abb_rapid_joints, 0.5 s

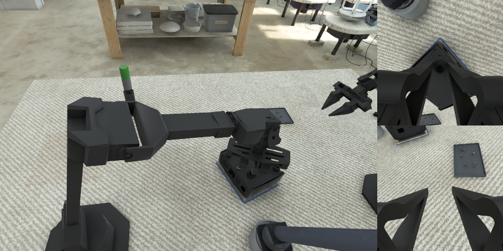R joints -9 11 114 44 77 -120, 396 -382 96, -11 70 -71, 99 8 -7, 38. L joints 76 19 86 4 70 48, 157 20 109, -4 -9 -100, 46 88 -10, 20. Camera -121 261 625, 67 -13 -73, -14 -99 5
T_ROB_R: MoveAbsJ [-8.6,10.9,113.9,43.8,76.7,-120.4], vmax, fine, tool0;
T_ROB_R: g_MoveTo 38.4;
T_ROB_L: MoveAbsJ [76.3,19.3,86.1,3.8,70.2,47.6], vmax, fine, tool0;
T_ROB_L: g_MoveTo 19.9;

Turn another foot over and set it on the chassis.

T_ROB_R: MoveAbsJ [-18.2,14.0,105.8,25.9,77.2,-125.5], vmax, fine, tool0;
T_ROB_R: g_MoveTo 35.4;
T_ROB_L: MoveAbsJ [79.0,22.6,83.5,-0.3,74.3,49.3], vmax, fine, tool0;
T_ROB_L: g_MoveTo 15.7;
